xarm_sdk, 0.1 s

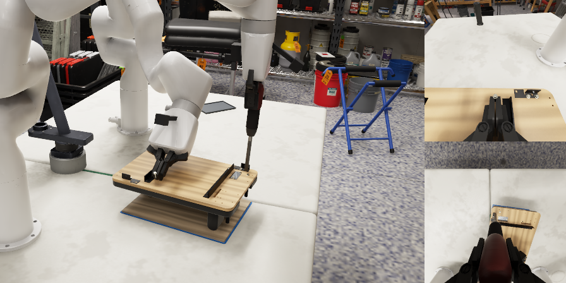R 523 -25 293, 2 0 -100, 0 -100 0, 34. L 335 -134 120, -10 -77 -63, -99 13 0, 2. Camera 670 -1010 610, -22 89 -40, 96 26 5
right.set_servo_cartesian([522.9, -25.1, 293.5, 180.0, -1.2, -0.1])
right.set_gripper_position(322)
left.set_servo_cartesian([335.4, -134.1, 120.4, -179.6, -51.3, -97.8])
left.set_gripper_position(18)

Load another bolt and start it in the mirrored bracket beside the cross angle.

right.set_servo_cartesian([519.6, -25.5, 292.4, 179.5, -0.9, 0.0])
right.set_gripper_position(0)
left.set_servo_cartesian([334.6, -134.6, 118.9, -179.8, -51.3, -97.7])
left.set_gripper_position(0)
